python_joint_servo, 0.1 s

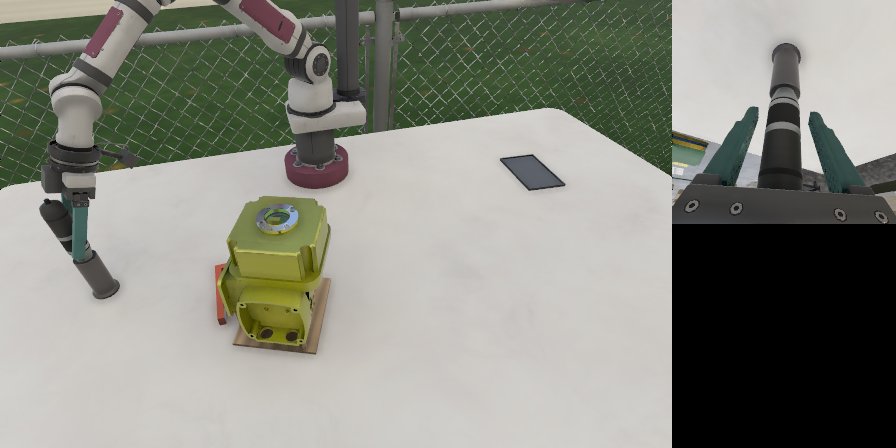R joints 57 41 87 -10 31 -3, 301 -478 130, 22 -37 -90, 87 49 1, 58. Camera 866 -125 561, -74 15 -65, 22 97 -4
arm.servo_j([0.999, 0.712, 1.519, -0.181, 0.537, -0.053])
arm.gripper.move(0.058)

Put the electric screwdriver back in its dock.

arm.servo_j([0.999, 0.672, 1.585, -0.174, 0.509, -0.044])
